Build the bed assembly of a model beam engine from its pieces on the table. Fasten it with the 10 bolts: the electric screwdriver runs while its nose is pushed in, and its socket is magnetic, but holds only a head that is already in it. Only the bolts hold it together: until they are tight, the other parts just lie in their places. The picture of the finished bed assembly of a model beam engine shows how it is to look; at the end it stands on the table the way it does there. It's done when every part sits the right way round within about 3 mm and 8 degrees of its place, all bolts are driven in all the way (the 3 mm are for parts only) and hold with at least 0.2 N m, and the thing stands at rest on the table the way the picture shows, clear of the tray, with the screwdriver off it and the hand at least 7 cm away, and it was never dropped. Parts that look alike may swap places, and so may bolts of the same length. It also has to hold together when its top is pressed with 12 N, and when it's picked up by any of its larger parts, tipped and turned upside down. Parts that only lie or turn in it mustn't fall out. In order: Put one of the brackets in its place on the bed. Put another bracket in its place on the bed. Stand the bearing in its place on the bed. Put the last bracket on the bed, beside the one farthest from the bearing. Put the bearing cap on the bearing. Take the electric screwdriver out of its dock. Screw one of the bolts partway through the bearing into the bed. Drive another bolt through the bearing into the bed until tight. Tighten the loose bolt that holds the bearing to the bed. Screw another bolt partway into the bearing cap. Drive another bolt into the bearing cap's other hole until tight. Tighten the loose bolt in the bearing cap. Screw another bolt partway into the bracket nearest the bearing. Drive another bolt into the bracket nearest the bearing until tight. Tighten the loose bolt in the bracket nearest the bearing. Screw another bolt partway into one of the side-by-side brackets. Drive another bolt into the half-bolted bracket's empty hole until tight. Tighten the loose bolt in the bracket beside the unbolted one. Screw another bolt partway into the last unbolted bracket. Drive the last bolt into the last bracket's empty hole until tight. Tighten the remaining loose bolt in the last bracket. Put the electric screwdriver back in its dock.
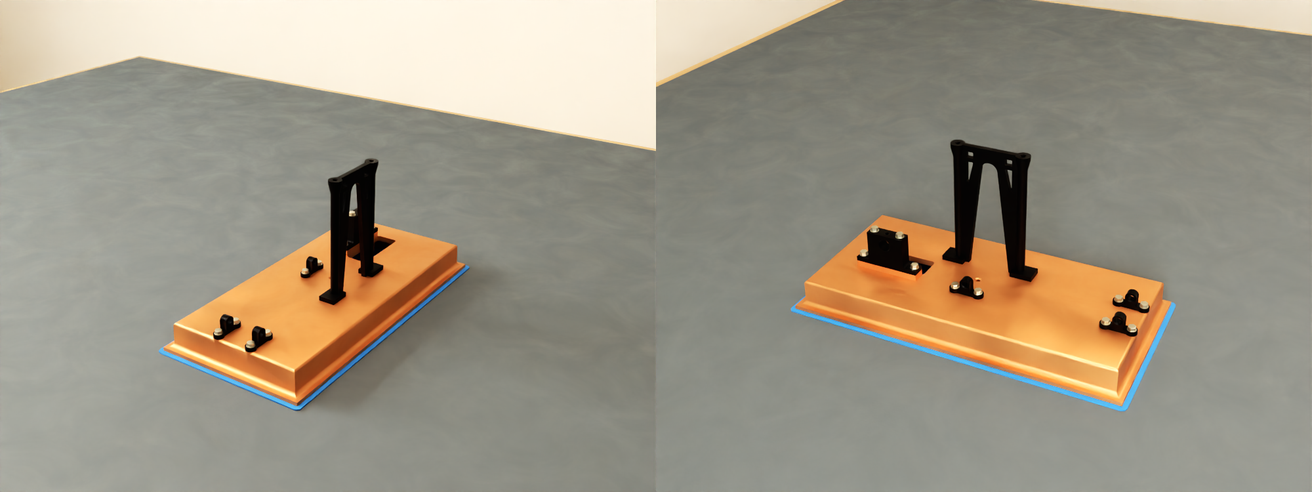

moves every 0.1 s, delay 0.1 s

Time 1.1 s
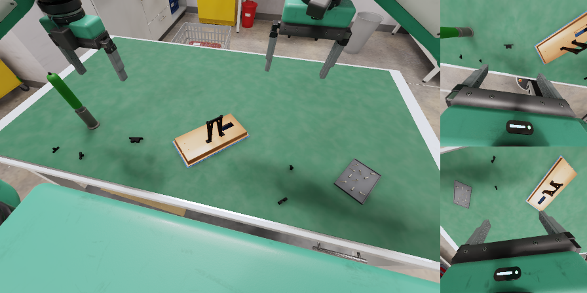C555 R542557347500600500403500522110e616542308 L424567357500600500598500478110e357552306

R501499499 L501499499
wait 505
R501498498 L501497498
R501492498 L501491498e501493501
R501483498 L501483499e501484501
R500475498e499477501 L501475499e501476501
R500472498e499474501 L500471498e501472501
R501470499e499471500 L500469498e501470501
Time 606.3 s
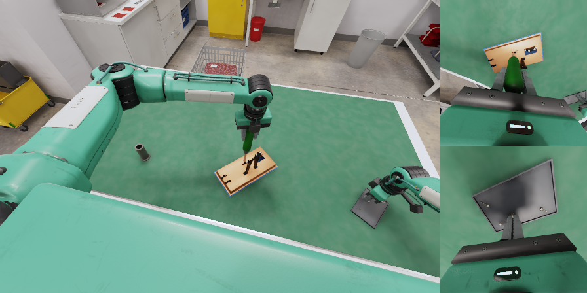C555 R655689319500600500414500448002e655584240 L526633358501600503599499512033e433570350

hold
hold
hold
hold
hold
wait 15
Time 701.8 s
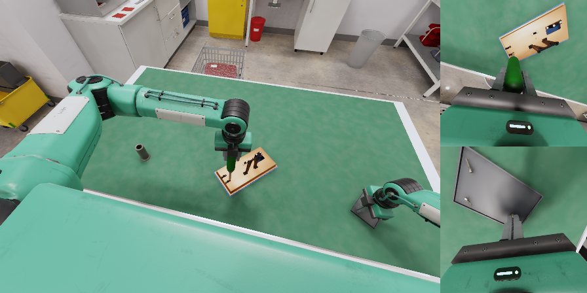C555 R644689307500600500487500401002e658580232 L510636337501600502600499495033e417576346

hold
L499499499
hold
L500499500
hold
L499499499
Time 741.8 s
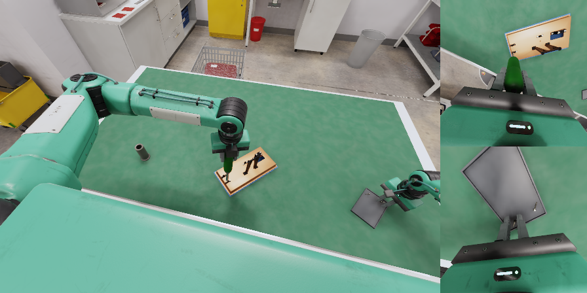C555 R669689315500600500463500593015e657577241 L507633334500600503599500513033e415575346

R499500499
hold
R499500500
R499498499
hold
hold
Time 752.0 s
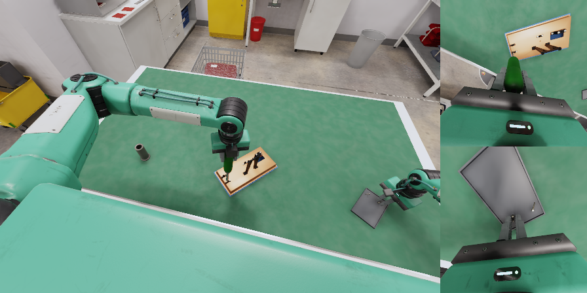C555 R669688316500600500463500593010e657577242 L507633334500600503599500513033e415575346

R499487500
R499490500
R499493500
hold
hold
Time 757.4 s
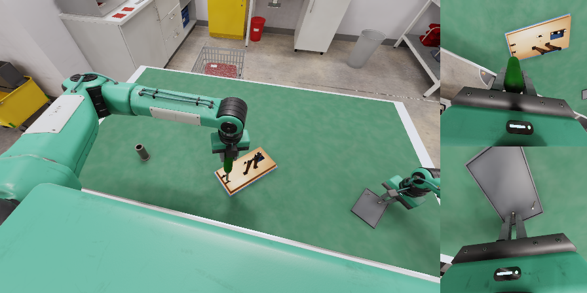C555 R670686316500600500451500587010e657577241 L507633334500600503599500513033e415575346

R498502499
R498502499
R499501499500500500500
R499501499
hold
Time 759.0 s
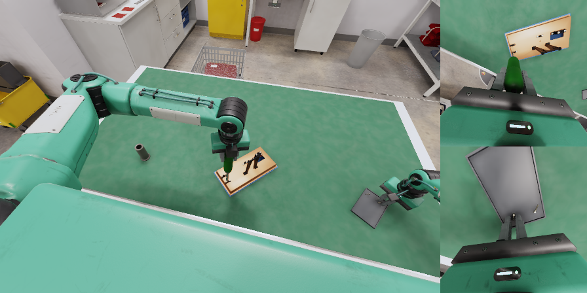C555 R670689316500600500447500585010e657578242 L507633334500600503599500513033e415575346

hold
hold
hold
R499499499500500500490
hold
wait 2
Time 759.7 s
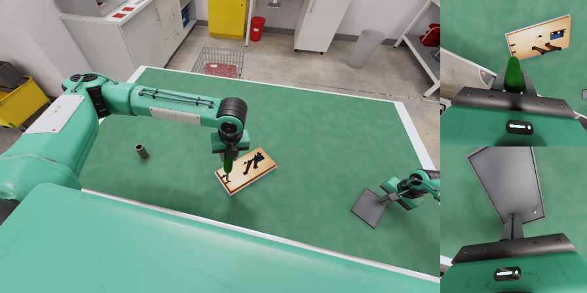C555 R670689316500600500447500585002e657578242 L507633334500600503599500513033e415575346

hold
hold
hold
hold
hold
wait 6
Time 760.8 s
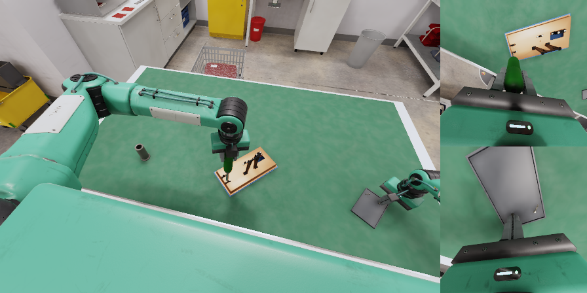C555 R670689316500600500447500585002e657578242 L507633334500600503599500513033e415575346

hold
hold
hold
hold
hold
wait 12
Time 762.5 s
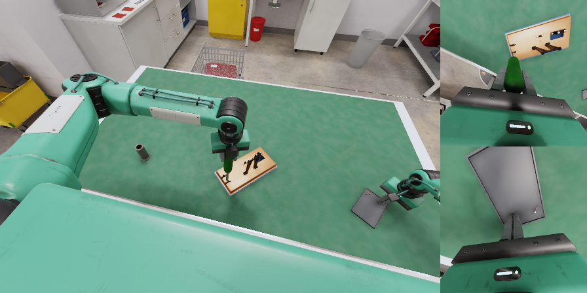C555 R670689316500600500447500585002e657578242 L507633334500600503599500513033e415575346

hold
hold
hold
hold
hold
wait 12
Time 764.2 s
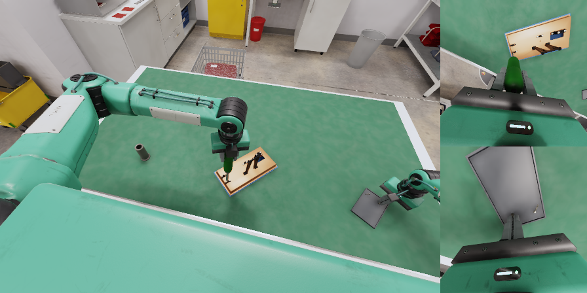C555 R670689316500600500447500585002e657578242 L507633334500600503599500513033e415575346

hold
hold
hold
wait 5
L498499499
L497500498
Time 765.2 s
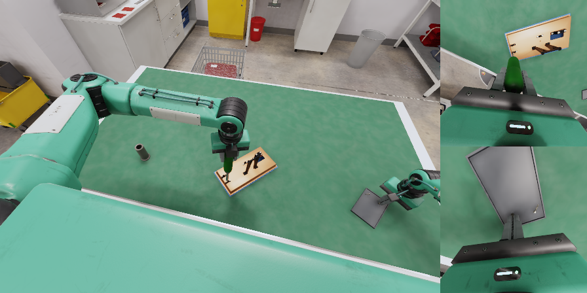C555 R670689316500600500447500585002e657578242 L507633334500600503599500513033e415575346

L496501498
L497502498
L498502498
L498502498
L498501499
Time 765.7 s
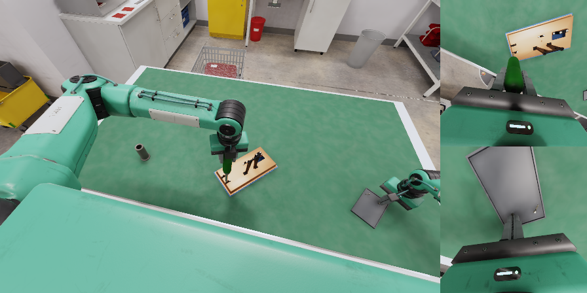C555 R670689316500600500447500585002e657578242 L506635334500600503599500513033e414576346

L499500499
L499500499
hold
hold
L499499500
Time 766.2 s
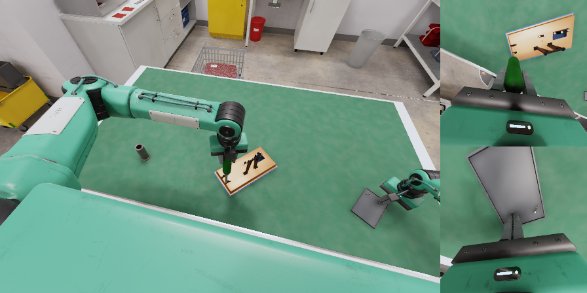C555 R670689316500600500447500585002e657578242 L506635334500600503599500513033e414576345

hold
L499499499
L499498499
hold
hold
hold
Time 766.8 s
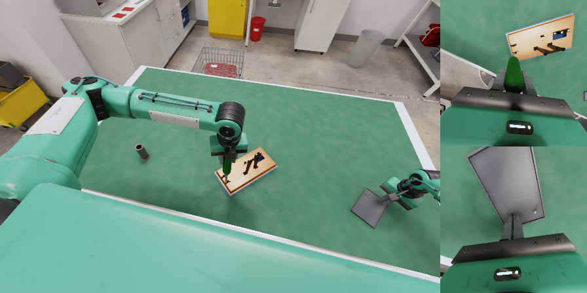C555 R670689316500600500447500585002e657578242 L506636334500600503599500513033e414576345

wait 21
L499499499
hold
hold
L499498500
hold
hold
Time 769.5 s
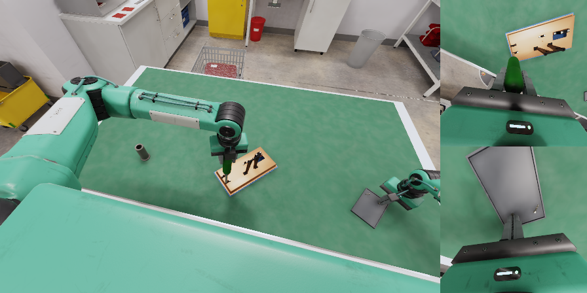C555 R670689316500600500447500585002e657578242 L506636334500600503599500513033e414576345

L499499499
hold
hold
L499499499
hold
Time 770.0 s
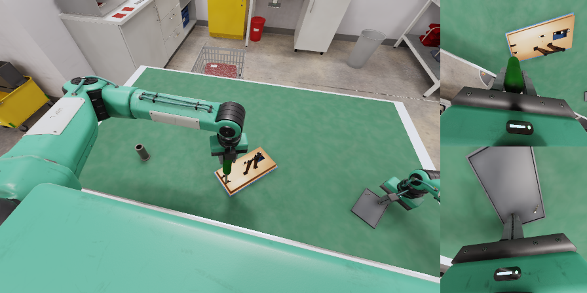C555 R670689316500600500447500585002e657578242 L506636334500600503599500513033e414577345

L499500499
hold
L499500499
hold
L499499499
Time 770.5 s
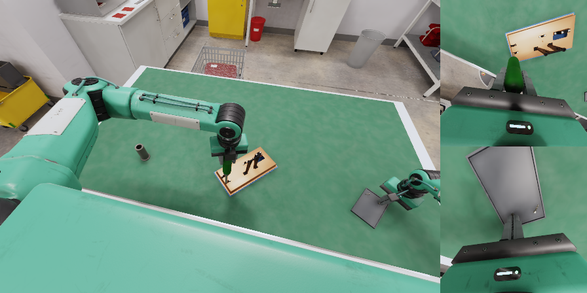C555 R670689316500600500447500585002e657578242 L506637334500600503599500513033e414577345

L499499499
L499500499
L499501499
L499501499
hold
L499498499
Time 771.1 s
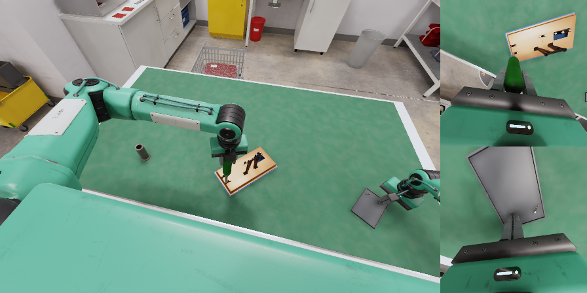C555 R670689316500600500447500585002e657578242 L506638334500600503599500513033e414577345

hold
hold
hold
hold
hold
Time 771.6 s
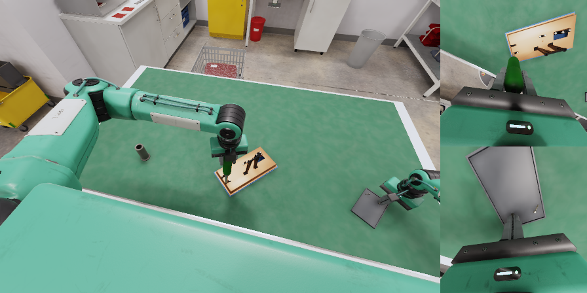C555 R670689316500600500447500585002e657578242 L506638334500600503599500513033e414577345

hold
hold
hold
hold
hold
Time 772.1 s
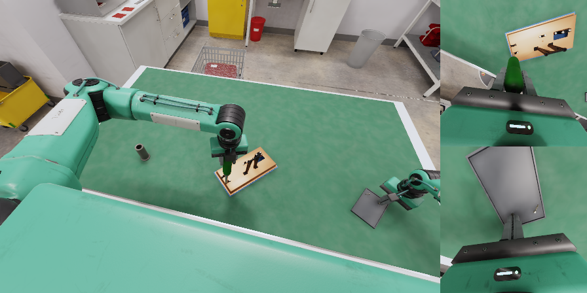C555 R670689316500600500447500585002e657578242 L506638334500600503599500513033e414577345

hold
hold
hold
hold
hold
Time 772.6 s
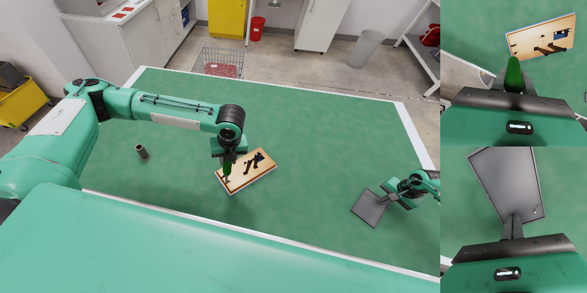C555 R670689316500600500447500585002e657578242 L506638334500600503599500513033e414577345

hold
hold
hold
hold
hold
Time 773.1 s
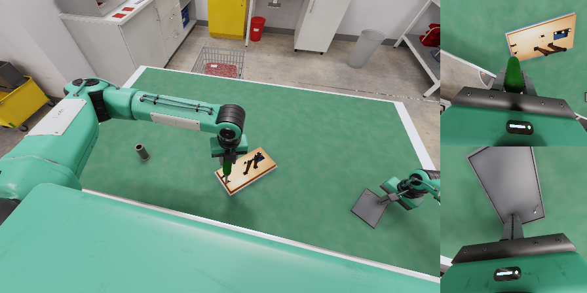C555 R670689316500600500447500585002e657578242 L506638334500600503599500513033e414577345

hold
L498498499
L498499498
hold
L498498499
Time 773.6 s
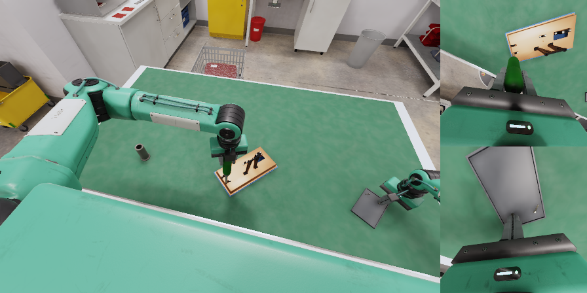C555 R670689316500600500447500585002e657578242 L506638334500600503599500513033e414577345

hold
hold
hold
hold
hold
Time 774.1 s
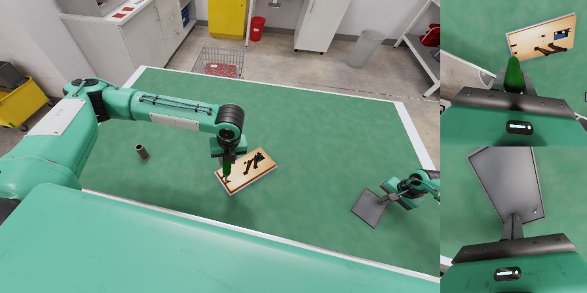C555 R670689316500600500447500585002e657578242 L506638334500600503599500513033e414577345

hold
hold
hold
hold
hold
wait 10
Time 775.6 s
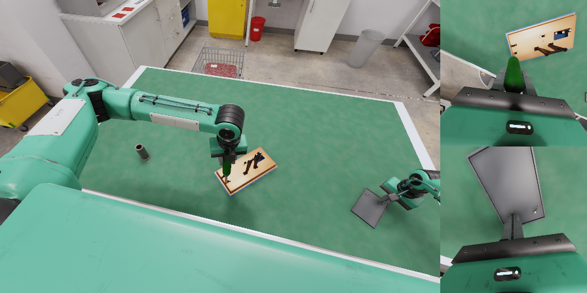C555 R670689316500600500447500585002e657578242 L506638334500600503599500513033e414577345

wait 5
L499499500
hold
hold
hold
hold
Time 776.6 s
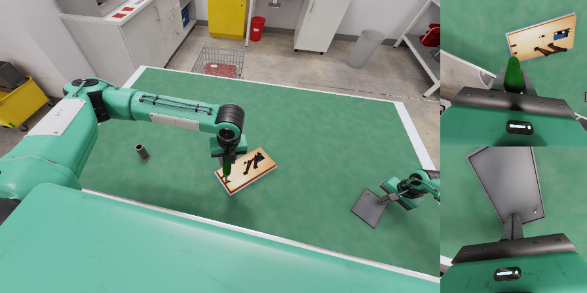C555 R670689316500600500447500585002e657578242 L506638334500600503599500513033e414578345

hold
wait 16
L498500499
L498501499
L498502499
L499503499
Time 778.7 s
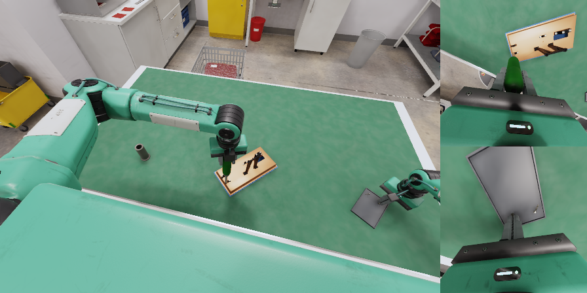C555 R670689316500600500447500585002e657578242 L506638334500600503599499513033e413578345

L499503499500500501500
hold
L498502500
hold
L498503500
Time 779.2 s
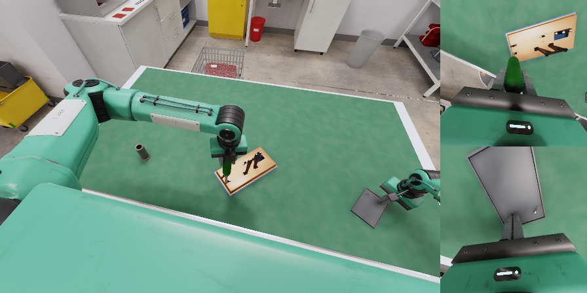C555 R670689317500600500447500585002e657578242 L506639334500600503599500513033e414578345

L498503499
L499503499
hold
hold
hold
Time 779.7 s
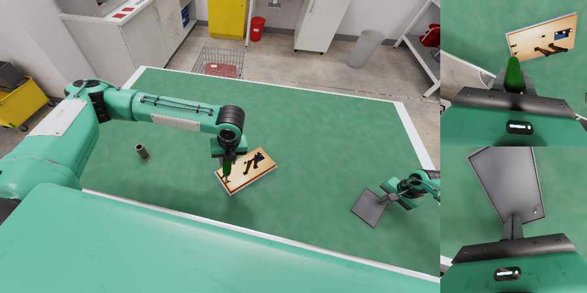C555 R670689317500600500447500585002e657578242 L506639334500600503599500513033e414578345

hold
L498503499
hold
hold
L498502500
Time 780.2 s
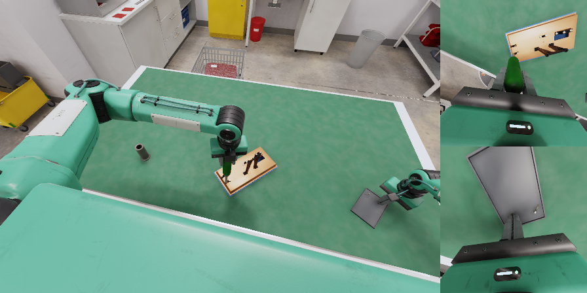C555 R670689317500600500447500585002e657578242 L506639334500600503599500513033e414578345

L499502500
hold
hold
hold
hold
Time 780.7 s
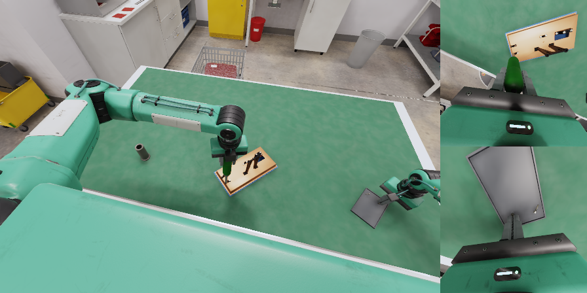C555 R670689317500600500447500585002e657578242 L506639334499600502599500513033e414578345

L498502499
hold
hold
hold
L499502499
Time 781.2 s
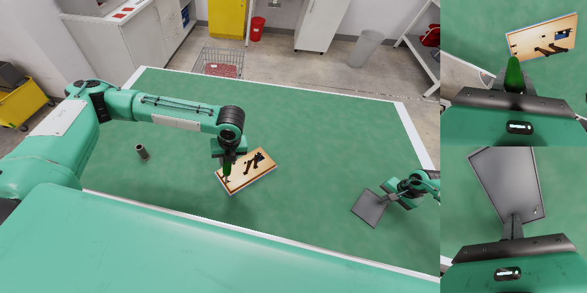C555 R670689317500600500447500585002e657578242 L506639334500600502599500513033e414578345

hold
L498502499
hold
L498503500
hold
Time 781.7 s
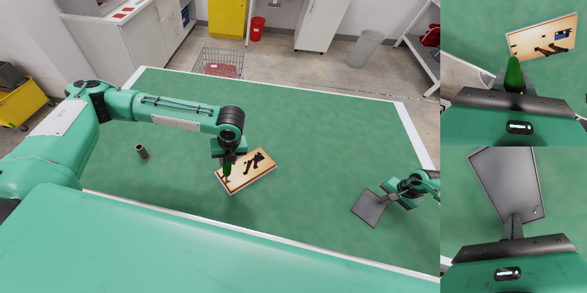C555 R670689317500600500447500585002e657578242 L506639334500600503599500513033e414579345

hold
hold
hold
L499503499
hold
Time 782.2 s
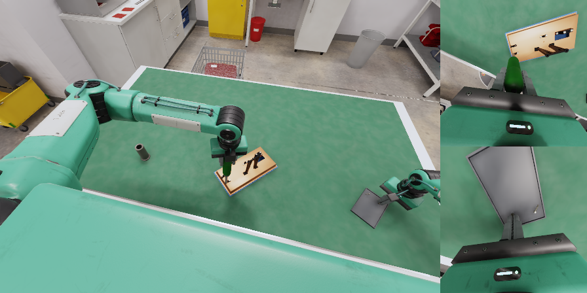C555 R670689317500600500447500585002e657578242 L506640334500600502599500513033e414579345

hold
hold
hold
L498503499
hold
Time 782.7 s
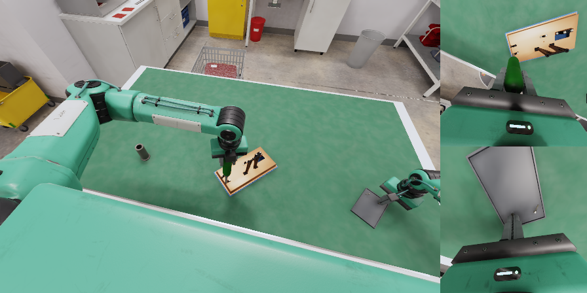C555 R670689317500600500447500585002e657578242 L506640334499600502599500513033e414579345

hold
hold
hold
hold
hold
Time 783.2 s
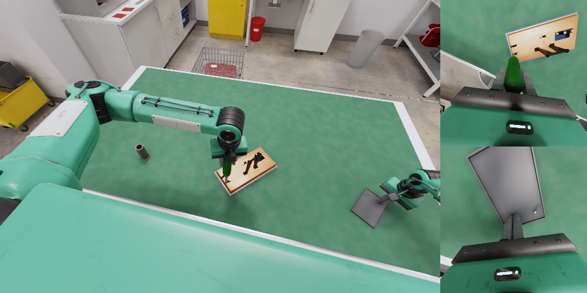C555 R670689317500600500447500585002e657578242 L506640334499600503599500513033e414579345

hold
L499503499
hold
hold
hold
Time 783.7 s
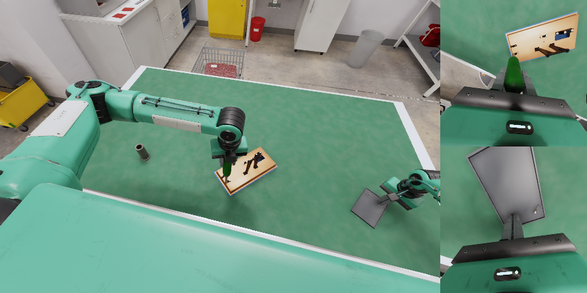C555 R670689317500600500447500585002e657578242 L506640334499600503599500513033e414579345

hold
L498502500
hold
hold
hold
hold
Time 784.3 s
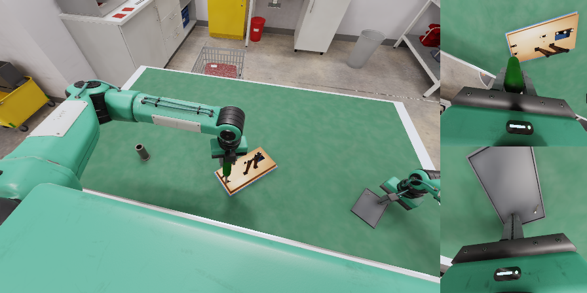C555 R670689317500600500447500585002e657578242 L506640334499600502599500513033e414579345

hold
hold
hold
hold
hold
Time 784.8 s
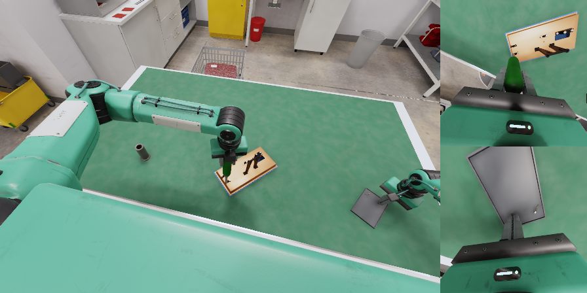C555 R670689317500600500447500585002e657578242 L506640334499600502599500513033e414579345

hold
hold
hold
hold
hold
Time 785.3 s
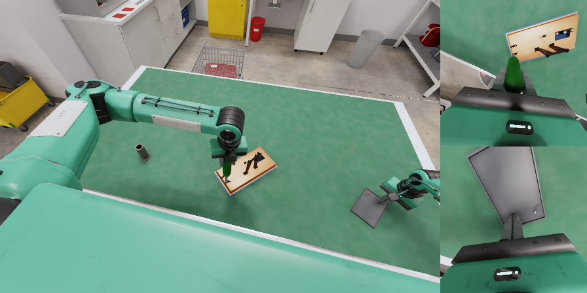C555 R670689317500600500447500585002e657578242 L506640334499600502599500513033e414579345

hold
hold
hold
hold
hold
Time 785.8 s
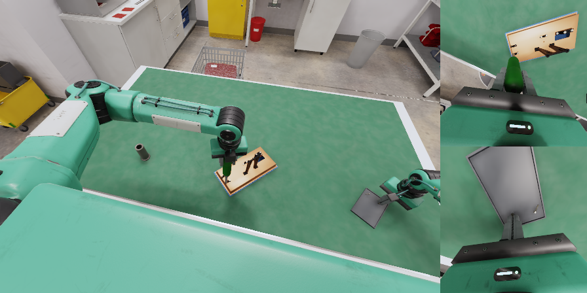C555 R670689317500600500447500585002e657578242 L506640334499600502599500513033e414579345

L499499499
L498494499
L498490500
L499487501
L504486503
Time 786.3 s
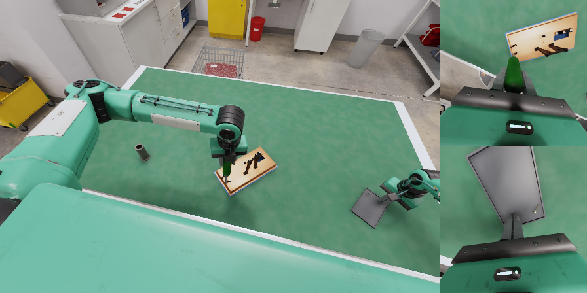C555 R670689316500600500447500585002e657578242 L506638334499600503599500513033e414577345

L508490505
L510495506
L508499505
L505501502
L501501499
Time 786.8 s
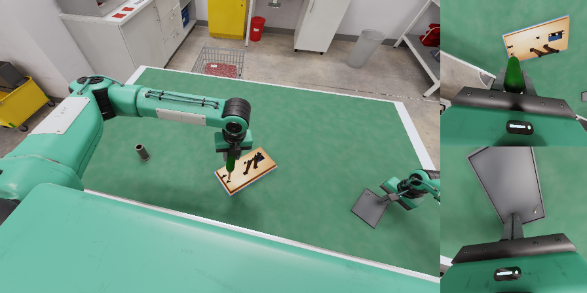C555 R670689316500600500447500585002e657578242 L510635337499600503599500513033e418577346

hold
L498499499
hold
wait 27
L499500498
L499502498
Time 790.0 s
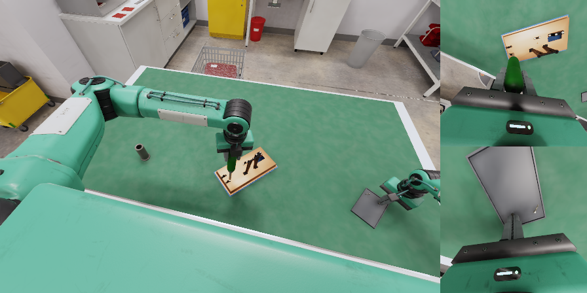C555 R670689316500600500447500585002e657578242 L510636337499600503599500513033e418577346

L499502498
L499501499
L499501499
hold
L499500499
